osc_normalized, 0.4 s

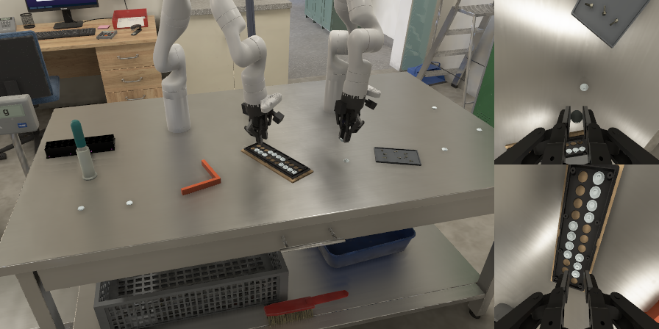R 370 -66 95, -13 15 -98, 62 -76 -20, 22. L 442 204 100, 2 -11 -99, 98 21 0, 18. Camera 1579 -364 778, -82 17 -54, 21 98 -2

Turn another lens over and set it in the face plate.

[0.181, -0.261, 0.098, 0.394, 0.230, -0.360, 0.40, 0.105, -0.467, 0.068, -0.287, -0.049, -0.169, 0.68]
